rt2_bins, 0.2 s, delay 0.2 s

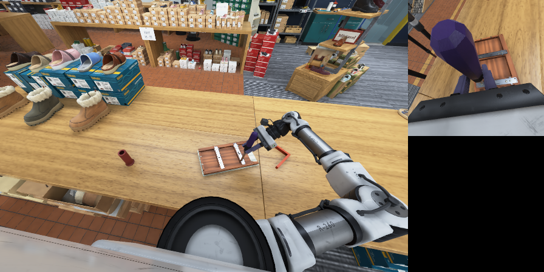R 651 -132 152, -30 71 -64, 92 39 1, 27. Base. Head 9 50. Camera 245 12 694, 64 10 -76, 16 -99 0

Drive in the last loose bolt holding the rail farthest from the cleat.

0 128 127 129 128 128 128 255 128 128 128 128 128
